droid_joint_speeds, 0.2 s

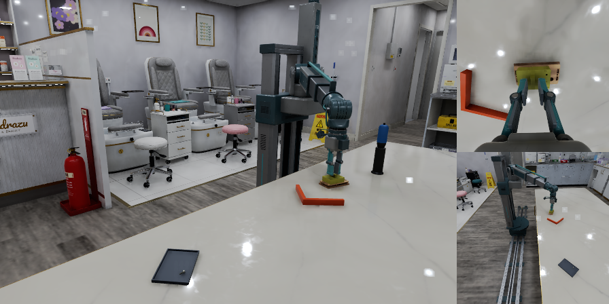R joints 47 81 128 129 0 -81 152, 529 -521 59, 1 0 -100, 33 94 0, 20. Torso joints 671. Base. Camera 1039 -1548 425, -70 66 -27, 69 73 0

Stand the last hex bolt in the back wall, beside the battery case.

[0.00, 0.10, -0.005, -0.005, 0.00, -0.10, 0.00, 0.79, 0.000, 0.000, 0.000, 0.00]
